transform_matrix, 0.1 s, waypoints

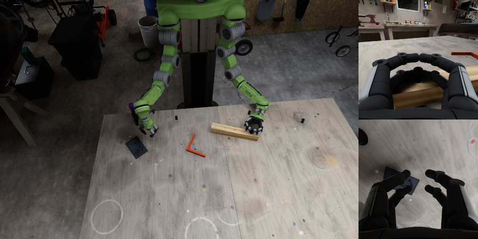R 560 -371 137, 0 -1 -100, 50 87 -1, 28, tips 18 -22 147, 18 22 147, -18 22 147, -18 -22 147. L 582 276 89, 86 -50 -1, -50 -86 1, 0, tips 18 8 130, 18 -5 130, -18 -12 130, -18 12 130. Base. Camera 1311 -140 1286, -59 -3 -81, 4 100 -7
right matrix: -0.868 0.497 -0.004 0.560 0.497 0.868 -0.005 -0.371 0.001 -0.006 -1.000 0.137; gripper: 0.028; thumb: 0.018 -0.022 0.147; index: 0.018 0.022 0.147; middle: -0.018 0.022 0.147; ring: -0.018 -0.022 0.147
left matrix: 0.010 -0.504 0.863 0.582 0.000 -0.863 -0.504 0.276 1.000 0.005 -0.008 0.089; gripper: 0.000; thumb: 0.018 0.008 0.130; index: 0.018 -0.005 0.130; middle: -0.018 -0.012 0.130; ring: -0.018 0.012 0.130
base: 0.000 0.000 0.000

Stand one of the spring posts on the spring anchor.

right matrix: -0.869 0.495 0.000 0.559 0.495 0.869 -0.004 -0.370 -0.002 -0.004 -1.000 0.137; thumb: 0.018 -0.022 0.146
left matrix: 0.011 -0.504 0.864 0.582 -0.001 -0.864 -0.504 0.277 1.000 0.005 -0.010 0.088; gripper: 0.003; thumb: 0.018 0.012 0.130; index: 0.018 -0.011 0.130; middle: -0.018 -0.014 0.130; ring: -0.018 0.014 0.130
